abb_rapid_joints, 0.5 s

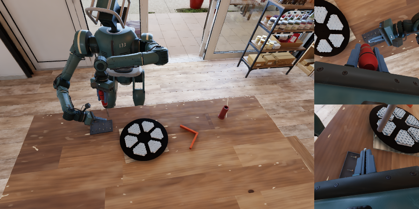R joints 44 28 -48 78 -77 78 -104, 469 -41 83, -22 81 -54, 79 47 39, 2. L joints 113 16 -97 94 -80 80 -125, 473 -7 291, 24 -9 -97, -36 -93 0, 30. Torso joints 360. Base. Camera 1100 282 983, -66 1 -75, -2 100 4
T_ROB_R: MoveAbsJ [44.1,28.1,-47.7,78.4,-77.3,77.7,-103.8], vmax, fine, tool0;
T_ROB_R: g_MoveTo 1.5;
T_ROB_L: MoveAbsJ [112.9,16.5,-96.8,93.5,-80.4,80.4,-124.5], vmax, fine, tool0;
T_ROB_L: g_MoveTo 29.7;
Set_torso [360.3];
Set_base [0.0,0.0,0.0];

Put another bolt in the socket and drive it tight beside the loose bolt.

T_ROB_R: MoveAbsJ [39.1,21.9,-42.0,67.7,-60.8,78.5,-91.9], vmax, fine, tool0;
T_ROB_R: g_MoveTo 0.0;
T_ROB_L: MoveAbsJ [113.0,16.5,-96.7,93.5,-80.4,80.4,-124.4], vmax, fine, tool0;
T_ROB_L: g_MoveTo 0.0;
Set_base [0.0,-0.1,0.0];
